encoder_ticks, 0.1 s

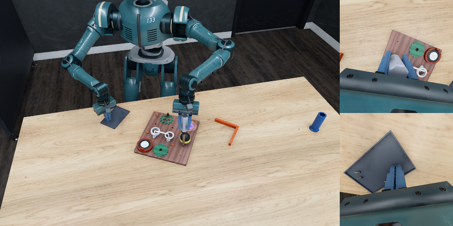R joints 54 29 -67 90 -121 94 6, 471 -128 15, 0 0 -100, 74 -67 0, 2. L joints 89 48 -90 82 -102 72 -145, 604 299 169, 35 0 -94, 0 -100 0, 28. Torso joints 357. Base. Camera 1373 361 1044, -69 -11 -72, -15 99 -1
2664,2375,1287,3077,674,3112,2120,2,3060,2600,1027,2978,888,2871,402,28,357,0,0,2048

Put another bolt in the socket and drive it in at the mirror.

2664,2374,1286,3075,673,3111,2119,0,3059,2595,1025,2977,888,2876,404,0,357,0,0,2048
